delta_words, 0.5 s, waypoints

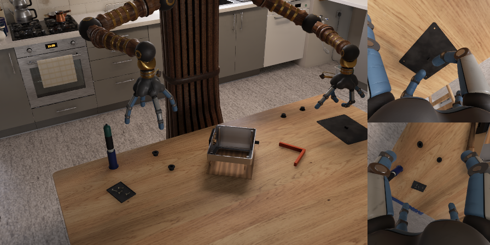R -169 773 1370, 0 100 0, 43 0 -90, 195, tips 0 -110 179, 109 0 179, 0 109 179, -109 0 179. L 781 932 1691, 0 100 0, -35 0 94, 31, tips 0 25 163, 146 0 157, 0 -25 163, -146 0 157. Base. Camera 1832, -2 51 86, 100 4 0

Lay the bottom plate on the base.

R right 0t500500500i500500500m500500500r500500500 L right 52 down 130 near 23 tipaway 0 open 1t500500500i500500501m500500500r500500501 B500500500
